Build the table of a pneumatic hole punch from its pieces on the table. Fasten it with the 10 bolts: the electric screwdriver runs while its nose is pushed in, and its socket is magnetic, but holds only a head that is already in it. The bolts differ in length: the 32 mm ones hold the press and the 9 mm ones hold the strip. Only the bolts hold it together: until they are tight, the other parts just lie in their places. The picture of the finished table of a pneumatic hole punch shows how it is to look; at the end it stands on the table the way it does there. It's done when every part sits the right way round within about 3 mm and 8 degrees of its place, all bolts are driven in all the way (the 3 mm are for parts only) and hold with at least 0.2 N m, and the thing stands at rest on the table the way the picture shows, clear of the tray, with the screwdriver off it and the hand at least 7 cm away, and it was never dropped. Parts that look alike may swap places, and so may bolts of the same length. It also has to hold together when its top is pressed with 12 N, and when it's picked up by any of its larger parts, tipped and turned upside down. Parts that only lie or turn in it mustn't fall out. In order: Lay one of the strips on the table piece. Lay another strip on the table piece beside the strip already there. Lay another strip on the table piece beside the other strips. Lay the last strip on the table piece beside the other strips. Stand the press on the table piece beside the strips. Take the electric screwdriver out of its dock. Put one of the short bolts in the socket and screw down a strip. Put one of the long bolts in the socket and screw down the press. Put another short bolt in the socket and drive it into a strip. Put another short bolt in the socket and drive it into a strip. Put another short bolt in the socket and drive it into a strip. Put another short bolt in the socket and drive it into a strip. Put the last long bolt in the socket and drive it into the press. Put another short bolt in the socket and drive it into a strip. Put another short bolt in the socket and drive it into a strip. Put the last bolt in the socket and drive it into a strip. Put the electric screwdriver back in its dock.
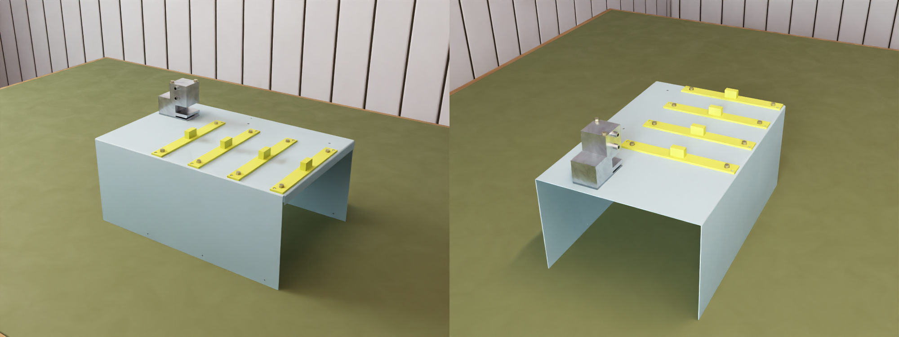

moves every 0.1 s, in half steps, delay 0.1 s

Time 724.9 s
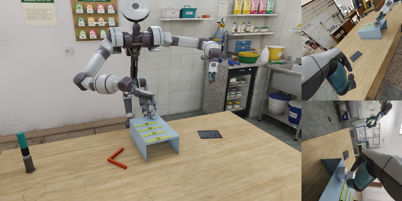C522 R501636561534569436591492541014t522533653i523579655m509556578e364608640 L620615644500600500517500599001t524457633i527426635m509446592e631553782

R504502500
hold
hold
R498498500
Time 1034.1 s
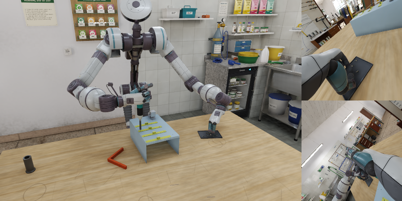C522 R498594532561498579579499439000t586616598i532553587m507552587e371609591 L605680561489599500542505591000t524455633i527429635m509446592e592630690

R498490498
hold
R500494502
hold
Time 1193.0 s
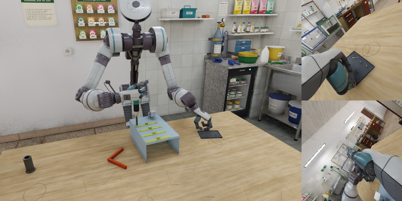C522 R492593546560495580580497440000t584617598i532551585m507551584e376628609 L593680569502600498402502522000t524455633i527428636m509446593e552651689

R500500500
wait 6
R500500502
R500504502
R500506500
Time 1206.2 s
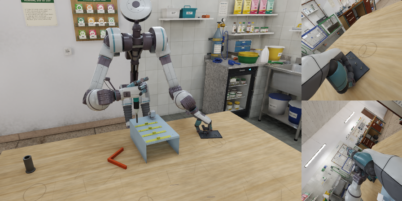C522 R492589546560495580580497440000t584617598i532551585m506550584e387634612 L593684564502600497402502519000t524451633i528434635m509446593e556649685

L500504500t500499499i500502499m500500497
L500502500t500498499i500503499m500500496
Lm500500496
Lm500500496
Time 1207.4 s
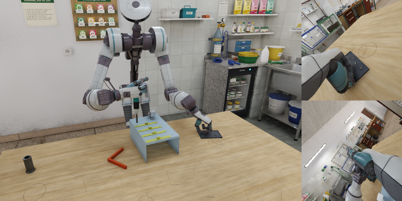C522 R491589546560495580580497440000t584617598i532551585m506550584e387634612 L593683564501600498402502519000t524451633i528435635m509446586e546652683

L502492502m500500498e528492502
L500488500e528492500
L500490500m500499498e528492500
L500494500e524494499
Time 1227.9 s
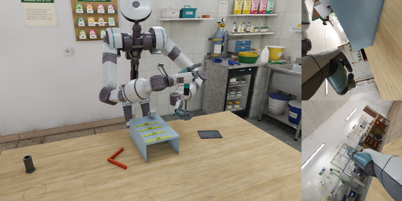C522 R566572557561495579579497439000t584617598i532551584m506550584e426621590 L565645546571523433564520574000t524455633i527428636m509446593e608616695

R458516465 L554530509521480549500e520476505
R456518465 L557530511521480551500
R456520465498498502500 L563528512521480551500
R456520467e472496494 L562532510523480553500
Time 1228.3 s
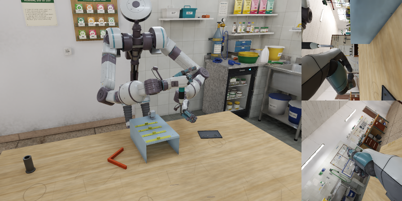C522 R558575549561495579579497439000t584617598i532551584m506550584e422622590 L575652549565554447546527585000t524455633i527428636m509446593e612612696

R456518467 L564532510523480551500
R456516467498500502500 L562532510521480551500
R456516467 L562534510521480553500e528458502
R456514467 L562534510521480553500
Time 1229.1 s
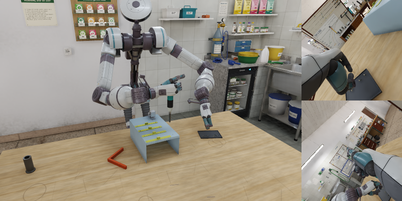C522 R540583536561496579579497439000t584617598i532551584m506550584e413621590 L598669554518597483503517599000t524455633i527428636m509446593e621599698

R469520478 L526540504510490527500
R477520483 L516536503507494516500
R487514489 L508528502504496508500
R494510496 L504518500
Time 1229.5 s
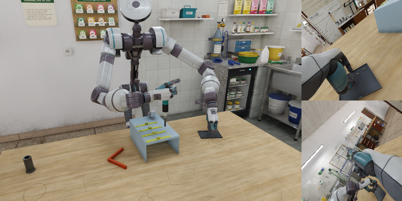C522 R534588531561496579579497439000t584617598i532551584m506550584e411621590 L603677555499600492493507599000t524455633i527428636m509446593e622597695

R498504500 L500510502500500502500
R500502500 L500504502
R500500500
hold
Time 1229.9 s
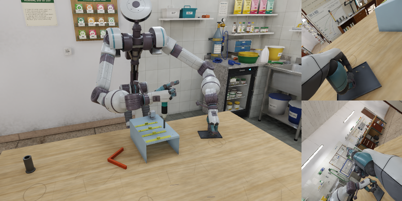C522 R533589530561496579579497439000t584617598i532551584m506550584e411622590 L603679555497600493492507599000t524455633i527428636m509446593e621598695

hold
hold
L500500500
hold
hold
R500498502498500502500
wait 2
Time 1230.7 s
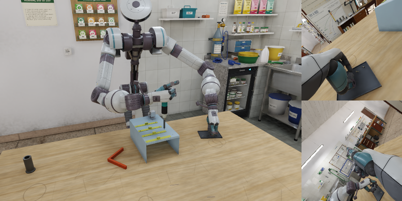C522 R533589530561496579579497439000t584617598i532551584m506550584e411622590 L603680555497600493492507599000t524455633i527428636m509446593e621598695

hold
hold
hold
hold
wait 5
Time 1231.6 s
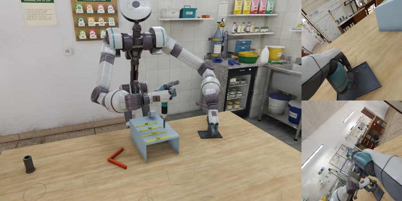C522 R533589530561496579579497439000t584617598i532551584m506550584e411622590 L603680555497600493492507599000t524455633i527428636m509446593e621598695

hold
hold
hold
hold
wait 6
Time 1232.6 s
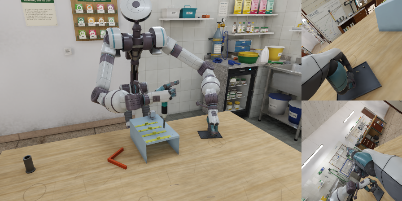C522 R533589530561496579579497439000t584617598i532551584m506550584e411622590 L603680555497600493492507599000t524455633i527428636m509446593e621598695

hold
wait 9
R498500500
hold
R498504500
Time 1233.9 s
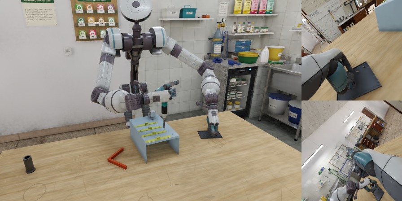C522 R533589530561496579579497439000t584617598i532551584m506550584e411622590 L603680555497600493492507599000t524455633i527428636m509446593e621598695

R498508500e494498498
R496512500
R496510498
R498506498
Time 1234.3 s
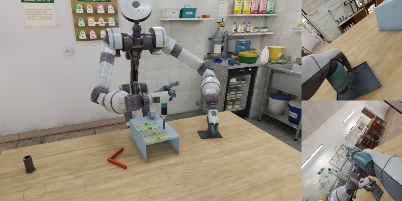C522 R532591530561496579579497439000t584617598i532551584m506550584e410622590 L603680556497600493492507599000t524455633i527428636m509446593e621598695

hold
R500502500
R500502500
hold
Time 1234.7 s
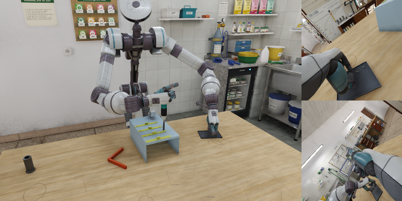C522 R532592530561496579579497439000t584617598i532551584m506550584e411622591 L603680555497600493492507599000t524455633i527428636m509446593e621598695

hold
R500502500
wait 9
R500500500
R500498500
R500496500
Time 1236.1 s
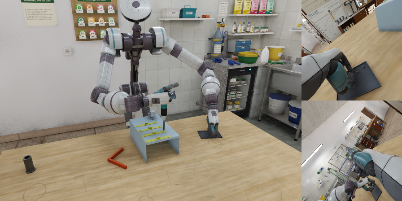C522 R532593530561497579579497439000t584617598i532551584m507550584e410622590 L603680556497600493492507599000t524455633i527428636m509446593e621598695

R500494500
R500492500
R500490500
hold
hold
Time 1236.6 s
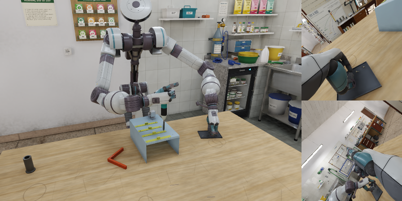C522 R532592530561496579579497439000t584617598i532551584m506550584e410622590 L603680555497600493492507599000t524455633i527428636m509446593e621598695

R500498500
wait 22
R500498502
hold
R500500502
R500504502
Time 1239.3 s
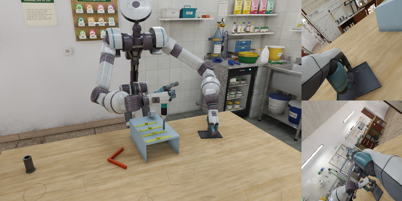C522 R532591530561496579579497439000t584617598i532551584m506550584e411622590 L603680555497600493492507599000t524455633i527428636m509446593e621598695

R502506502
R502504500
R500502500
R500502500
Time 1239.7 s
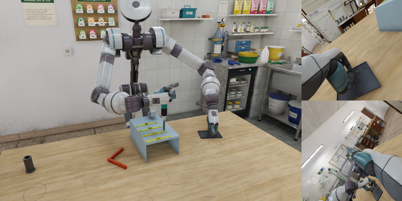C522 R533593530561496579579497439000t584617598i532551584m506550584e411622591 L603680555497600493492507599000t524455633i527428636m509446593e621598695

hold
hold
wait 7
R498502502
R498504502
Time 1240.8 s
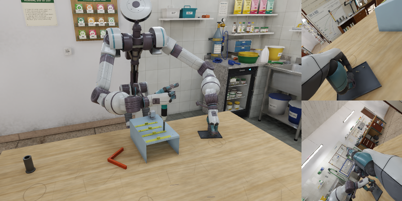C522 R533593530561496579579497439000t584617598i532551584m506550584e411622591 L603680555497600493492507599000t524455633i527428636m509446593e621598695

R500506502
R500504500
R500506500
R500506500
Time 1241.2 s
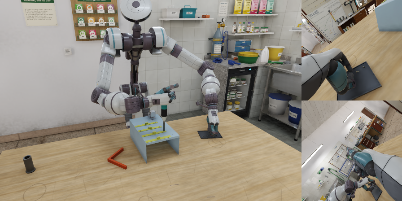C522 R532594530561496579579497439000t584617598i532551584m506550584e411623591 L603680556497600493492507599000t524455633i527428636m509446593e621598695

R500506500
R500506498
R500506498
hold
R500506500
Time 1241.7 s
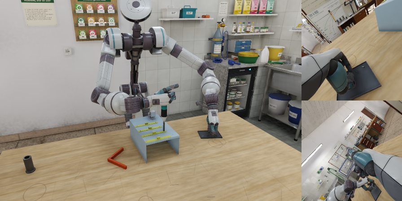C522 R532595530561497579579497439000t584617598i532551584m507550584e411622591 L603680556497600493492507599000t524455633i527428636m509446593e621598695

hold
R500506498
R500506498
hold
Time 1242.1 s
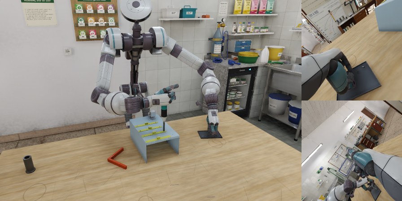C522 R532595530561498579579497439000t584617598i532551584m507550584e411623591 L603680556497600493492507599000t524455633i527428636m509446593e621598695

hold
R500506498
R500508498
hold
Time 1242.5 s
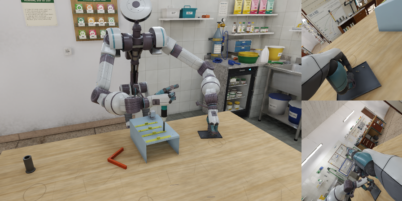C522 R533595530561498580579497439000t584617598i532551584m507550584e411623591 L603680556497600493492507599000t524455633i527428636m509446593e621598695

hold
hold
hold
hold
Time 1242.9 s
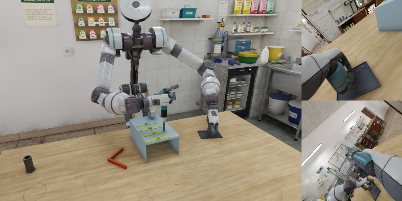C522 R533595530561498580579497439000t584617598i532551584m507550584e411623591 L603680556497600493492507599000t524455633i527428636m509446593e621598695

R500508498
hold
hold
hold
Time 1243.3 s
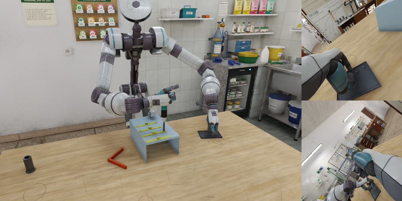C522 R533596530561498580579497439000t584617598i532551584m507550584e411623591 L603680556497600493492507599000t524455633i527428636m509446593e621598695

hold
R498508498
hold
hold
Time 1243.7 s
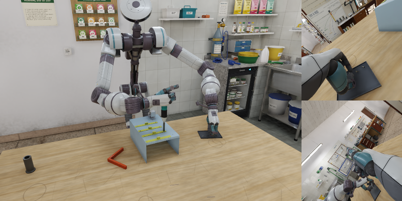C522 R533596530561498580579497439000t584617598i532551584m507550584e411623591 L603680556497600493492507599000t524455633i527428636m509446593e621598695

hold
hold
R500508498
hold
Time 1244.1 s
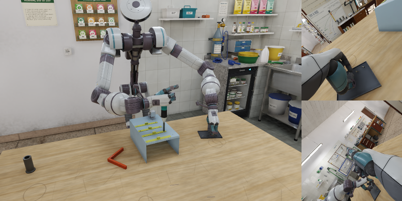C522 R532596530561498580579497439000t584617598i532551584m507550584e411623591 L603680556497600493492507599000t524455633i527428636m509446593e621598695

hold
hold
R500508498
Ri500502493
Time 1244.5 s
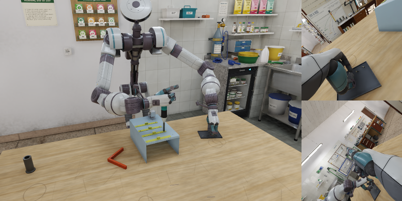C522 R532596531560498580580497440000t584617598i532551584m507550584e411623591 L603680556497600493492507599000t524455633i527428636m509446593e621598695

hold
hold
hold
hold
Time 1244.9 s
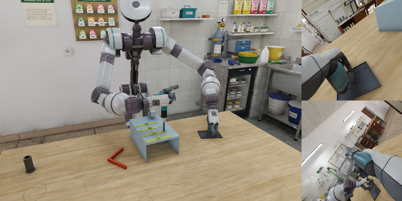C522 R532596531560498580580497440000t584617598i532551584m507550584e411623591 L603680556497600493492507599000t524455633i527428636m509446593e621598695

hold
hold
R500508498e611558561
hold
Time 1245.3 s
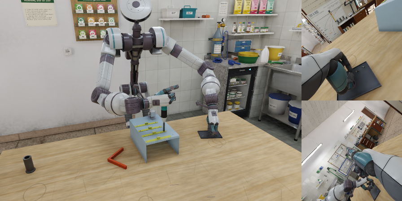C522 R532596530560499580580497439000t584617598i532551584m507550584e415625593 L603680556497600493492507599000t524455633i527428636m509446593e621598695

hold
hold
hold
R496510496m501502492
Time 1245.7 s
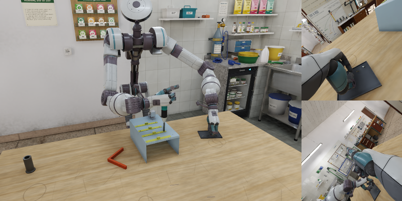C522 R533596531560498580580497440000t584617598i532550584m507550584e425629598 L603680556497600493492507599000t524455633i527428636m509446593e621598695

hold
hold
hold
hold
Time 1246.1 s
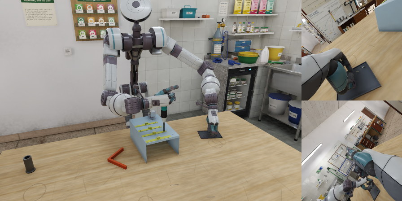C522 R532596530561498580579496439000t584617598i532550584m507550584e425630598 L603680556497600493492507599000t524455633i527428636m509446593e621598695

hold
hold
hold
hold
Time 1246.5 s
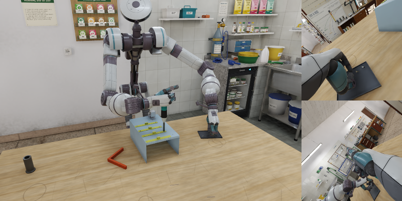C522 R532596530561499580579496439000t584617598i532550584m507550584e425629598 L603680556497600493492507599000t524455633i527428636m509446593e621598695

hold
hold
hold
hold
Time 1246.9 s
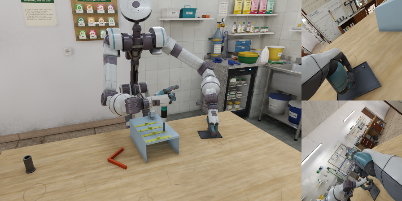C522 R533596530561499580579496439000t584617598i532550584m507550584e425630598 L603680556497600493492507599000t524455633i527428636m509446593e621598695

hold
hold
hold
hold
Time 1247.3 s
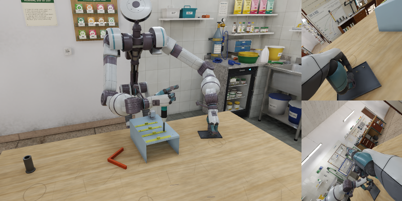C522 R533596530561499580579496439000t584617598i532550584m507550584e425630598 L603680556497600493492507599000t524455633i527428636m509446593e621598695

hold
hold
hold
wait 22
Re492500502 L498502498
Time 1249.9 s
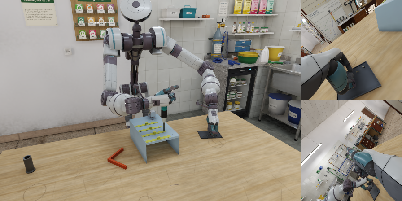C522 R532596530561499580579496439000t584617598i532550584m507550584e425629598 L603680556497600493492507599000t524455633i527428636m509446593e621598695

R498506500 L494502496500498500500
R498500500e490498499 L484504493500496500500
R500494500 L479506491500496500500
R500480500 L481508491500496498500
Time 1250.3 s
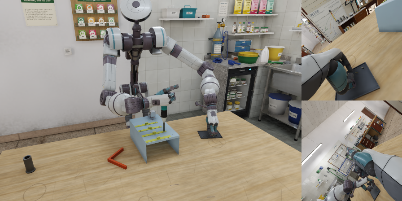C522 R532596531561498580579497439000t584617598i532550584m507550584e423629598 L601680555497600493490507599000t524455633i527428636m509446593e620599695

R502472500 L488510495
R502464502 L494510500500494500500
R500472504 L500508504500488500500
R498486502 L500508508500474500500
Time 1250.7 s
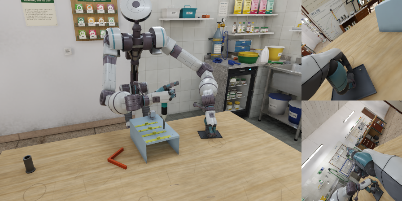C522 R533590531561496580579497439000t584617598i532550584m507550584e423628597 L599681554498600493487507599000t524455633i527428636m509446593e619602694

L497504510500460500500
L497500510500448500500e472542506
L497500510500442498500
L495500510500440498500
